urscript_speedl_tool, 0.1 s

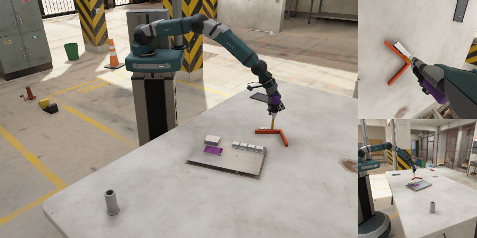R 463 672 1272, 30 52 -80, 48 64 60, 0, tips 72 92 78, 22 53 86, 5 43 73. Base. Camera 815, -2 48 88, 100 4 0

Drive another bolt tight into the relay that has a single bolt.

speedl(in_tool([0.000, 0.000, 0.000, 0.00, 0.00, 0.00]), a=5)
rq_move(255)
set_thumb([0.000, 0.000, 0.000])
set_index([0.000, 0.000, 0.000])
set_middle([0.000, 0.000, 0.000])
set_base([0.000, 0.000, 0.00])
